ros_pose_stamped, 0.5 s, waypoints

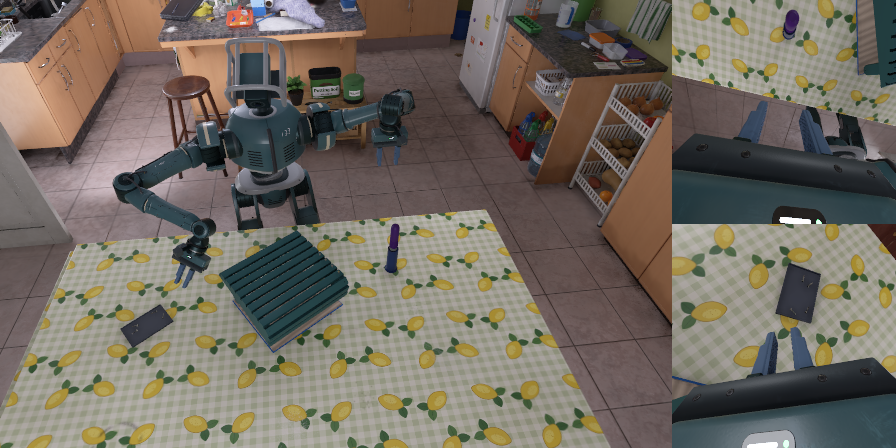R 460 -400 133, 27 -56 -78, -61 -73 30, 20. L 389 352 404, 0 0 -100, -18 -98 0, 46. Base. Camera 1496 -163 1283, -69 20 -70, 30 95 -2
right_pose: {position: {x: 0.4595, y: -0.4003, z: 0.1325}, orientation: {x: 0.902, y: -0.280, z: 0.226, w: 0.238}}
right_gripper: {position: 0.0200}
left_pose: {position: {x: 0.3885, y: 0.3516, z: 0.4041}, orientation: {x: 0.996, y: -0.092, z: 0.002, w: 0.000}}
left_gripper: {position: 0.0457}
base: {forward: 0.0000, left: 0.0000, turn_left: 0.000}

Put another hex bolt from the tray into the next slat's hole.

right_pose: {position: {x: 0.4479, y: -0.4973, z: 0.0682}, orientation: {x: 0.755, y: -0.534, z: 0.296, w: 0.238}}
left_pose: {position: {x: 0.3886, y: 0.3516, z: 0.4040}, orientation: {x: 0.996, y: -0.091, z: 0.002, w: 0.000}}
base: {forward: 0.0002, left: 0.0002, turn_left: 0.000}
